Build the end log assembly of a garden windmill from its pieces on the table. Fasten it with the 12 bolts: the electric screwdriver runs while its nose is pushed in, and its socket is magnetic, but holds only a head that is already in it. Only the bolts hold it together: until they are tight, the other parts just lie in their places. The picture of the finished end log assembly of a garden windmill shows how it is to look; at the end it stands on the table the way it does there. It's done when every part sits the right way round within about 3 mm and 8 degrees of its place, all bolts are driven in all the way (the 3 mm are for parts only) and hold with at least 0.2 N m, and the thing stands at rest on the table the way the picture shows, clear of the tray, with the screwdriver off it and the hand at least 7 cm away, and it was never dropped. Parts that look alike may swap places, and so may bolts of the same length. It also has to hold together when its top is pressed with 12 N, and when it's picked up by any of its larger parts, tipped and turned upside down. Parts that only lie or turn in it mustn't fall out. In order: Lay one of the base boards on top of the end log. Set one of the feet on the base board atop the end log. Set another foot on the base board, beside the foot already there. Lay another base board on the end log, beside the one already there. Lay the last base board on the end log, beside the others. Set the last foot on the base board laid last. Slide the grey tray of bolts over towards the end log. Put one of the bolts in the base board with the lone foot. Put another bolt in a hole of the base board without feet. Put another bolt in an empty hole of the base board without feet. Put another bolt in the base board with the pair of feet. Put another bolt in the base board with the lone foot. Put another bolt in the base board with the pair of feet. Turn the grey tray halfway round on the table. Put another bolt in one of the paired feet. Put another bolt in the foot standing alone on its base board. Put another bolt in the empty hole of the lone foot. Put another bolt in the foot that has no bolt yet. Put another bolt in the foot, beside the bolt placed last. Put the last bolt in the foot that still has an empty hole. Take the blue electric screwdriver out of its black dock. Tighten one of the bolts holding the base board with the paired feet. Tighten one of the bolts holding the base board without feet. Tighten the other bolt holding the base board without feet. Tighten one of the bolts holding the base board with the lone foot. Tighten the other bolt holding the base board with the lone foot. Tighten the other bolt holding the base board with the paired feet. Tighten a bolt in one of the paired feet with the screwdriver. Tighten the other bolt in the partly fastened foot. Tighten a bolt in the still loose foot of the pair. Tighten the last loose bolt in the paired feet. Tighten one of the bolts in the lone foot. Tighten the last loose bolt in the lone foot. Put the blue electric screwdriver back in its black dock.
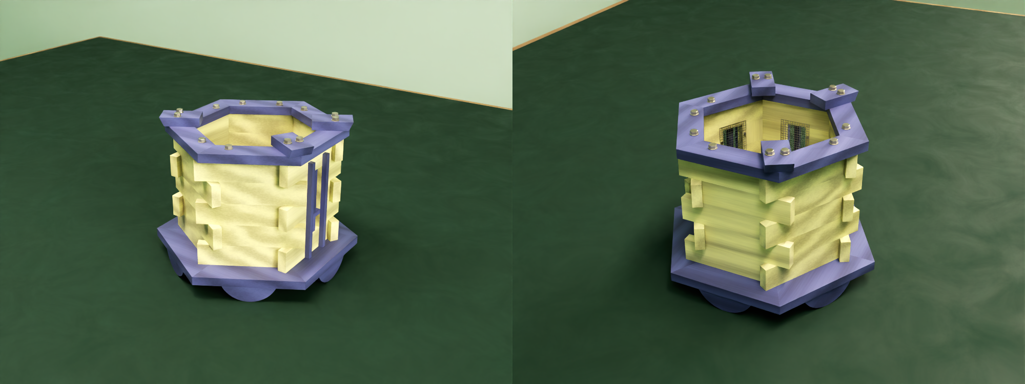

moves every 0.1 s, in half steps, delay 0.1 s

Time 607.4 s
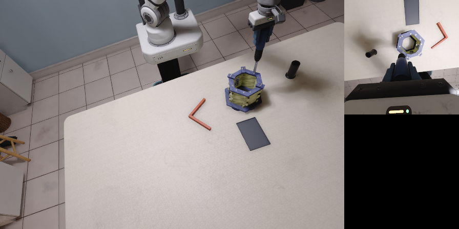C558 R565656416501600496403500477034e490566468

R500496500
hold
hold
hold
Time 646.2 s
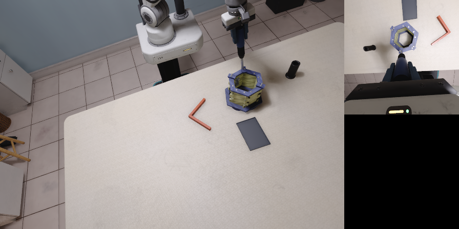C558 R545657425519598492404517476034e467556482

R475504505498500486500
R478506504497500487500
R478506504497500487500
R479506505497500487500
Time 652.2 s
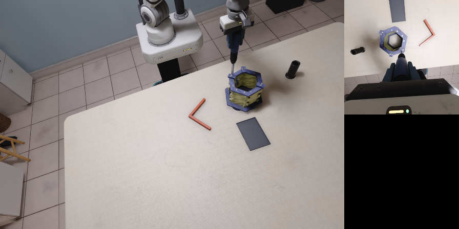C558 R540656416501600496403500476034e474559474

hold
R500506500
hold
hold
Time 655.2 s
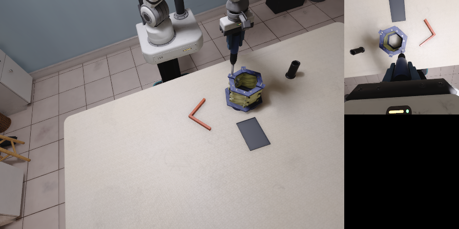C558 R540657416501600496403500476034e475559474

R500508500
hold
R500508500
hold
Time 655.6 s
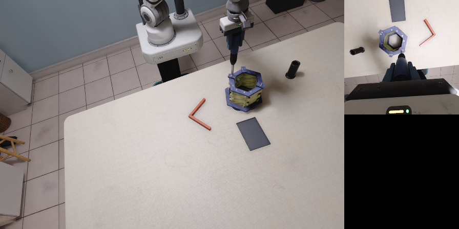C558 R540657416501600496403500476034e475559474

R500510500
hold
R500510500
hold
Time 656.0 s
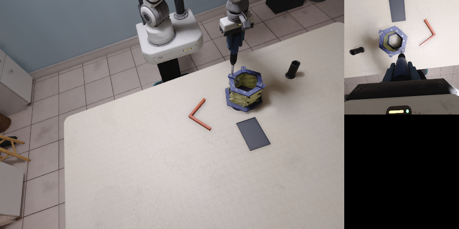C558 R540657416501600496403500476034e475559474

R498510499
R498512499
hold
R500512500
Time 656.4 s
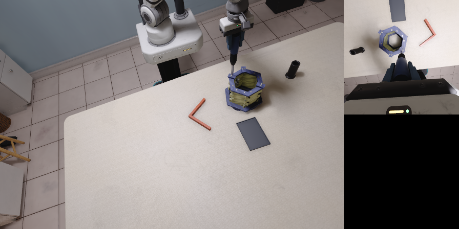C558 R540658416502600496403501476034e475559474

R500514500
hold
R500516500
hold
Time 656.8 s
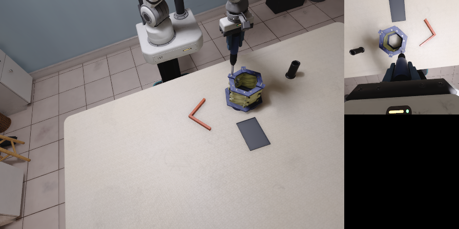C558 R540658416502600496403500476034e475559474

hold
R501516498
hold
R500516500
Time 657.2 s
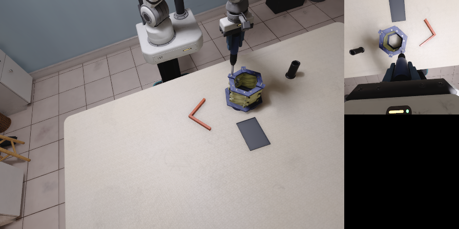C558 R540658416501600496403500476034e475559474

hold
R500516500
hold
hold
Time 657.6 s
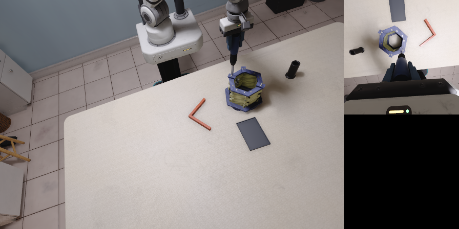C558 R540658416501600496403500476034e475559474

R500516500
hold
hold
hold
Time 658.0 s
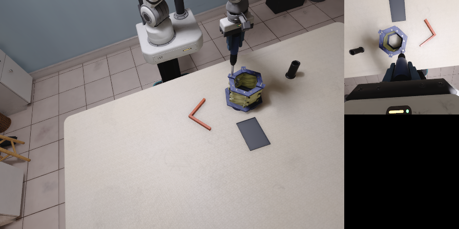C558 R540658416501600495403500476034e475559474

hold
hold
hold
R501504503497500501500
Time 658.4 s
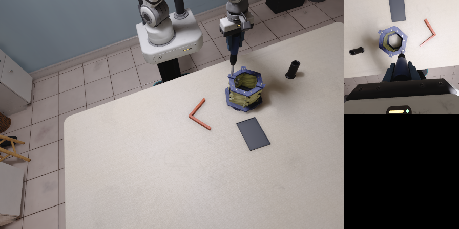C558 R540658416501600495403500476034e475559474

R504494506
R503492508495500502500
R503498511495500502500
R504500513492500503500
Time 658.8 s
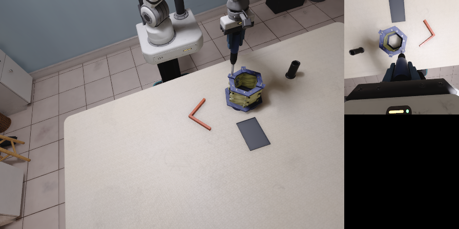C558 R540657418500600492403498476034e474558476

R507500517489500503500
R507500522489500503500
R509502522488500505500
R508502524487500504500
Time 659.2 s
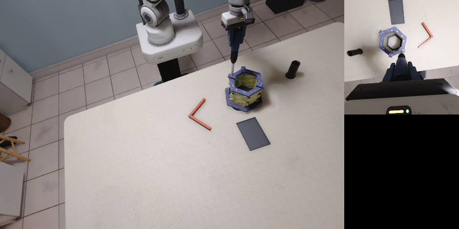C558 R542657421497599484403493477034e474558479

R509504527484500505500
R510504525486500506500
R509504522486498506500
R507506522487498504500
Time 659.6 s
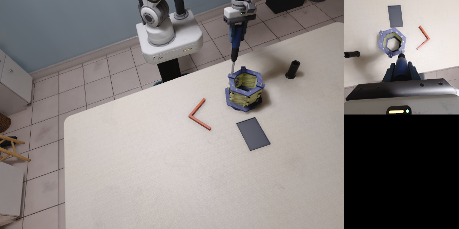C558 R544658427492596472403486478034e475557482

R507506522487500504500
R508506520487500504500
R507504517489500503500
R506504514490500502500
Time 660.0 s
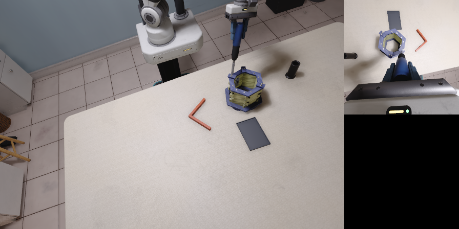C558 R545660431489592462404480480034e477558484

R504502513490500502500
R504498509
R501492503497500501500
R496482494501500498500
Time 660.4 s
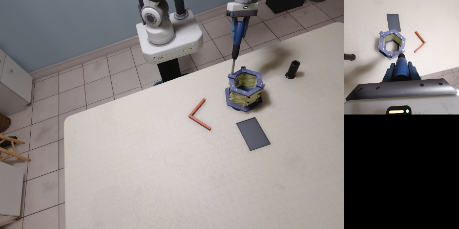C558 R546660433487589457405477481034e478558485

R495474488505502498500
R492474480511502497500
R490482472514500494500
R486486466518500491500
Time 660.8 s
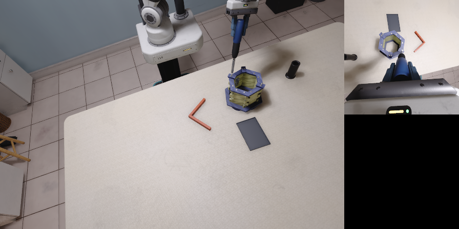C558 R545656430489592463404481480034e474557484

R483486460522502493500
R483488455524502492500
R483492455525500490500
R483492460523498490500
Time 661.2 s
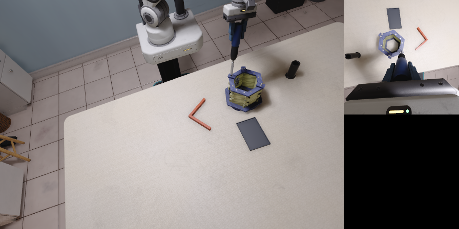C558 R542654421495598479403490478034e473557479

R484494465520498492500
R490498477515500497500
R496498487511500497500
R497498496
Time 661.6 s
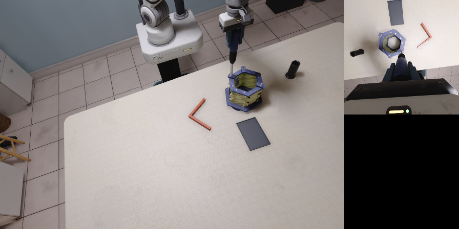C558 R539653414500600493403499477034e473558475

hold
hold
hold
hold
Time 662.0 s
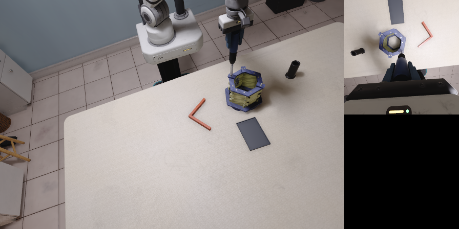C558 R539653414501600494403500476034e473558475

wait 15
R500500500
R499502502
R499506502
R499506502
R499504502
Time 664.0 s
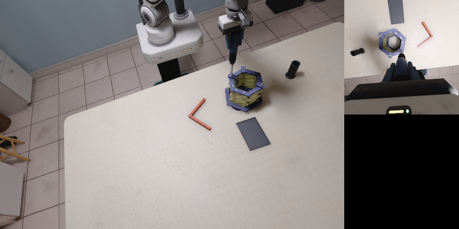C558 R539655414501600494403500477034e474558475

R500502500
R500502500
R498504499
R498506499
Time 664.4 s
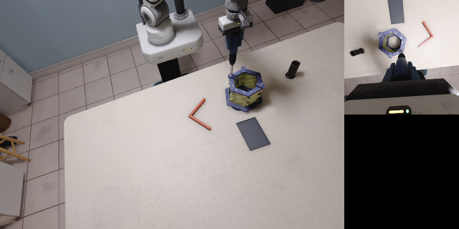C558 R539655414501600495403500476034e474558474

R500506500
R500506500
R500506500
hold
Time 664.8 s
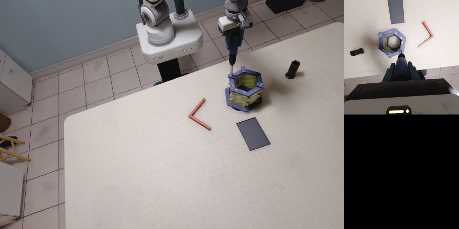C558 R539656414501600495403500476034e474559474

R500504500
hold
hold
hold
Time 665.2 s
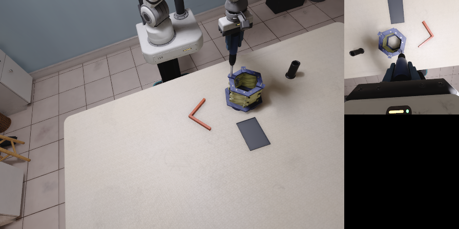C558 R539656414501600495403500476034e474559474

hold
hold
hold
hold
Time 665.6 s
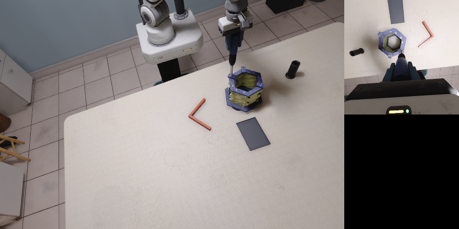C558 R539656414501600495403500476034e474559474

hold
hold
hold
hold
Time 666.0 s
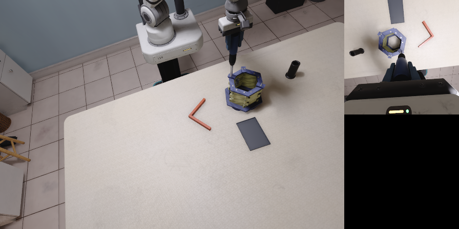C558 R539656414501600495403500476034e474559474

hold
hold
R498506499
R498510499
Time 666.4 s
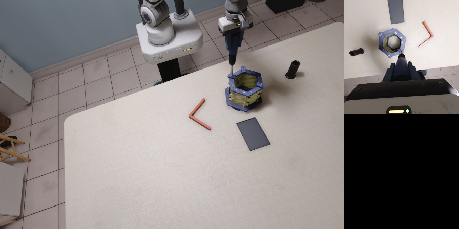C558 R539656414501600495403500476034e474559474

hold
hold
hold
R500508500
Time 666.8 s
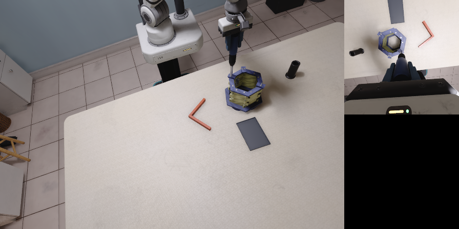C558 R538657414501600495403500476034e474559474

hold
hold
hold
hold
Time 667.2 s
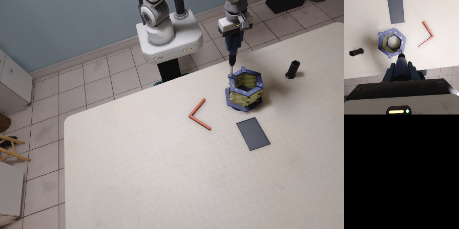C558 R539657414501600495403500476034e474559474

hold
R500508500
hold
hold
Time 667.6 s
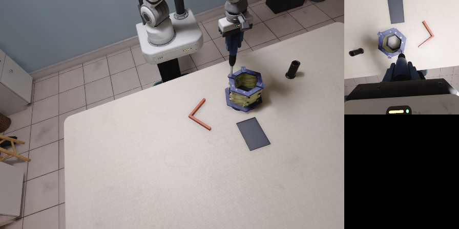C558 R539657414501600495403500476034e474559474

hold
R498508499
hold
R500508500
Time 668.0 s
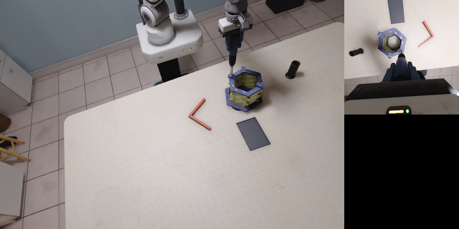C558 R538657414501600495403500476034e474559474

R500510500502500501500
hold
R500510500
R500512500
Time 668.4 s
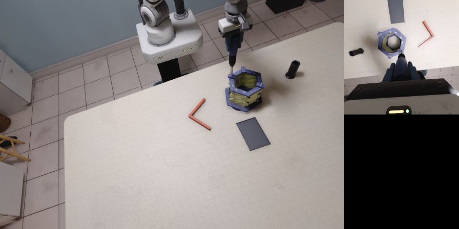C558 R538657414501600495403500476034e475559474

hold
R500512500
hold
R499514502500500500500
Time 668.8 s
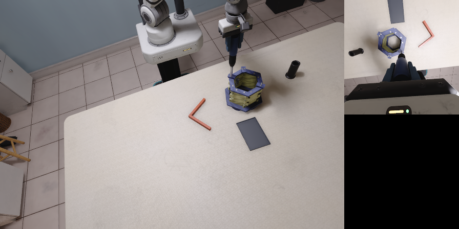C558 R539658414501600495403500476034e475559473

hold
R500514500
R500516500
hold
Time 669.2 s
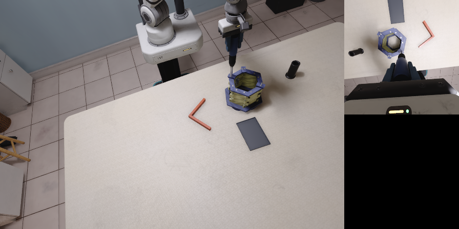C558 R538658414501600495403500476034e475559473

R500516500
hold
hold
R500516500
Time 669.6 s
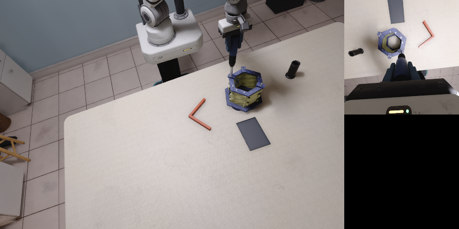C558 R538658414501600495403500476034e475559473

hold
R500516500
hold
R500516500
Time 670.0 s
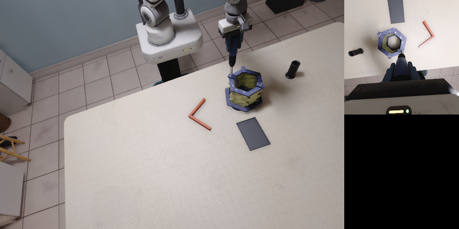C558 R538658414501600495403500476034e475559473

hold
hold
hold
hold
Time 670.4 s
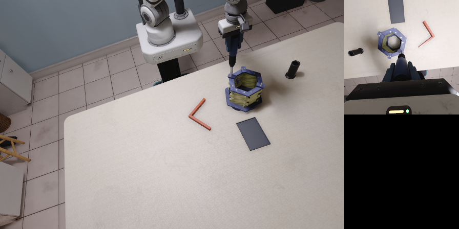C558 R538658414501600494403500476034e475559473

hold
R500514500
R497504496503500499500
R496494495504500497500
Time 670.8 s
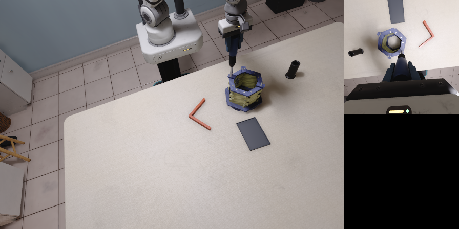C558 R538658414501600495403500476034e475559473

R493492492505500496500
R491496491505500496500
R490498488505500496500
R489498487505502494500
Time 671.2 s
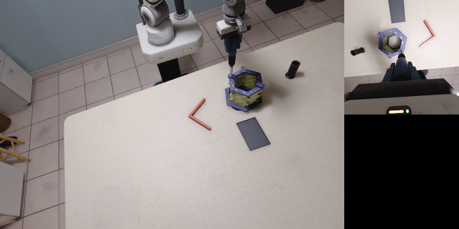C558 R537657413505600499403504476034e473559472

R485500486508502493500
R484500483509500491500
R483502480509500491500
R482502477512500490500
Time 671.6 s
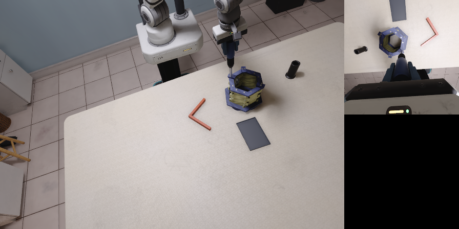C558 R534657409511599506404512477034e472559469

R482504477512500490500
R483504480510500489500
R484506483510500489500
R486506484510502489500
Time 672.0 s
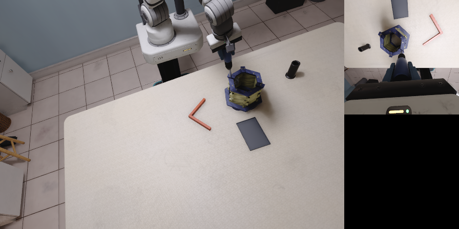C558 R530658405519597516405522478034e472561464

R488506485509502491500
R489506486506500492500
R490506488506500492500
R492504489506500492500
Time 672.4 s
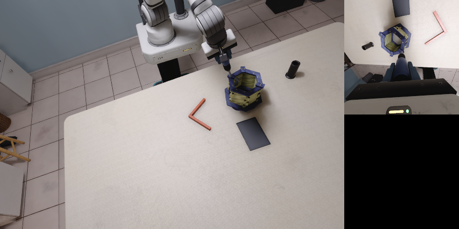C558 R528659402525594524407530481034e471562459

R496500494
R501492498
R504482505
R507472508495500502500
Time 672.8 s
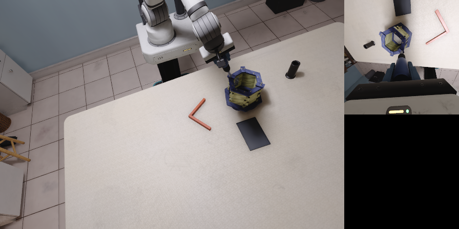C558 R527659401527593526407532481034e471562459

R512476511493498505500
R524484510492498507500
R547490500488500510500
R573490488485500512500
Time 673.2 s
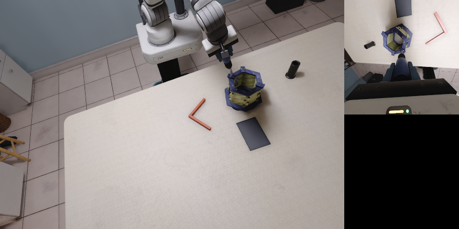C558 R531655403523595521406527479034e473562462

R591490486484500514500
R596490484482500513500
R593492485482500513500
R590492488482500513500
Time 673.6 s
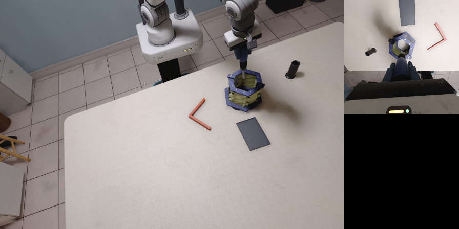C558 R550654399512599508404514476034e485566459

R578496488485500512500
R564498490486502511500
R543498491489502508500
R525498495494500504500
